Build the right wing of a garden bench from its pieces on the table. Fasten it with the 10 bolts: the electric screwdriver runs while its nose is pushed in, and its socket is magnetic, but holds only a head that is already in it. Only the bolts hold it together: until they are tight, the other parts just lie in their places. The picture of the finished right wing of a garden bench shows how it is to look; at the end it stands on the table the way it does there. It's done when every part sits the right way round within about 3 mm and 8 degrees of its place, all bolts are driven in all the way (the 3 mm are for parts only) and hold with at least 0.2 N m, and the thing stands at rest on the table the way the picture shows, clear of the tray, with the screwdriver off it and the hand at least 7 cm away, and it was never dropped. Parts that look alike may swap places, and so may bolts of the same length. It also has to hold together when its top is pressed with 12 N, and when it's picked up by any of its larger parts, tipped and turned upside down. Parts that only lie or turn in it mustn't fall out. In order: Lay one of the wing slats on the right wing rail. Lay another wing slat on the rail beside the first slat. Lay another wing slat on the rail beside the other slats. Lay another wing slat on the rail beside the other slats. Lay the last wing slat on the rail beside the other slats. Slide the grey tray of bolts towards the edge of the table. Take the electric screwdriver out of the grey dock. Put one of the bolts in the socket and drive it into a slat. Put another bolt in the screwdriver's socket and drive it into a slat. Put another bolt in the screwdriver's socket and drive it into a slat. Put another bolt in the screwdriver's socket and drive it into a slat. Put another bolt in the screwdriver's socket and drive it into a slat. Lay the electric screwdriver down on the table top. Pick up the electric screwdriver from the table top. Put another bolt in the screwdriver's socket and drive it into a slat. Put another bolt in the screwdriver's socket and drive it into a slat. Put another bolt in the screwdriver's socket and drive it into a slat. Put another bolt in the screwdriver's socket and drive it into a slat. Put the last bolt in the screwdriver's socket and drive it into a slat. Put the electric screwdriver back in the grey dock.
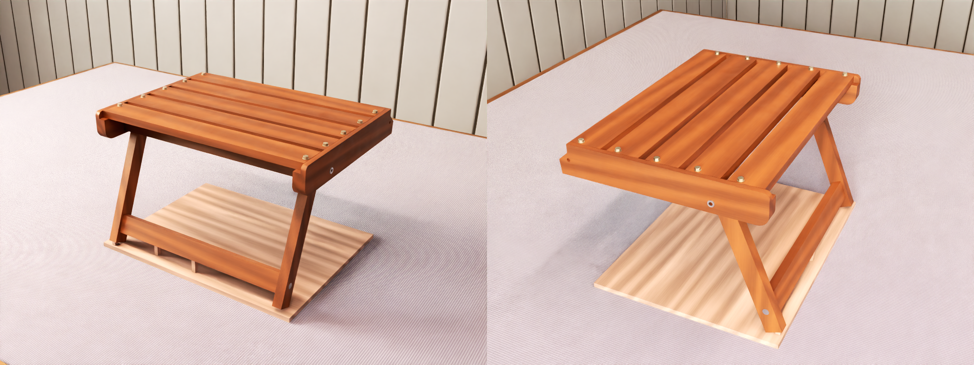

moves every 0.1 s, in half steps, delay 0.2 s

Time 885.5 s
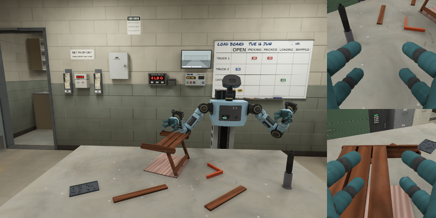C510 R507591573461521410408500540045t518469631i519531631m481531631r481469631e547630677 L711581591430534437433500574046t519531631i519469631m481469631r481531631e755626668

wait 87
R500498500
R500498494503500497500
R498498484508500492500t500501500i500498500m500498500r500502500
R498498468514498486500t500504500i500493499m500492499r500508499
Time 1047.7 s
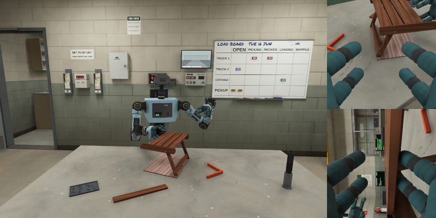C510 R498606588592500462500600500036t518474631i519526631m481526631r481474631e434640677 L577581641448534422417500556045t519531631i519469631m481469631r481531631e602624729

hold
R497500503
hold
hold
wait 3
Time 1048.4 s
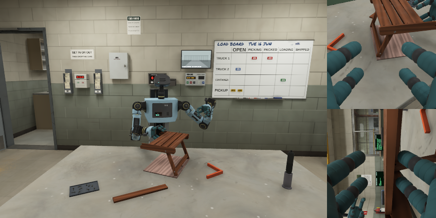C510 R498607588592500462500600500036t518474631i519526631m481526631r481474631e434640677 L577581641448534422417500556045t519531631i519469631m481469631r481531631e602624729

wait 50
R500498500
R502498499
R506498498
R508498499
R508498499
R506496498
R502494499
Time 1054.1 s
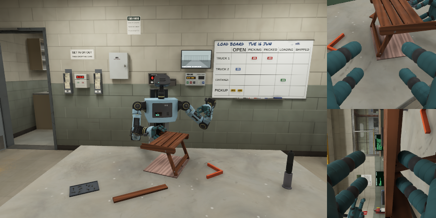C510 R500607588592500462500600500036t518474631i519526631m481526631r481474631e435639677 L577581641448534422417500556045t519531631i519469631m481469631r481531631e602624729

R500492500
R499492503
R499492503
R496492502
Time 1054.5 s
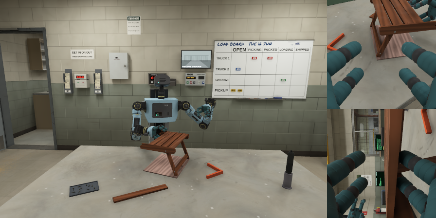C510 R500606587592500462500600500036t518474631i519526631m481526631r481474631e435639676 L577581641448534422417500556045t519531631i519469631m481469631r481531631e602624729

R496492502
hold
R498496501
R498496501
